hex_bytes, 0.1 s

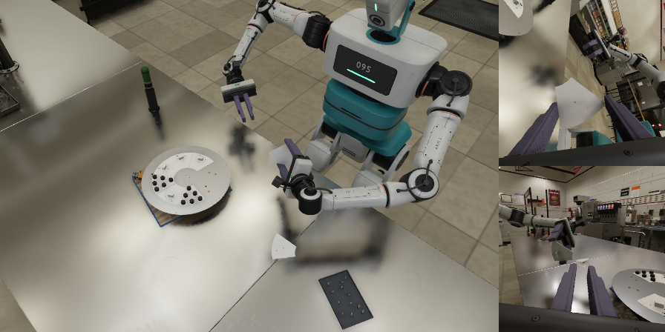R 7 865 980, 25 8 -97, -96 14 -24, 20. L 131 880 814, -18 28 94, 21 -93 31, 82. Base. Camera 1025, 1 76 65, 100 -1 0

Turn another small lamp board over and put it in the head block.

80B7E988280E8647D6D8589A8318A478D881768665800800800
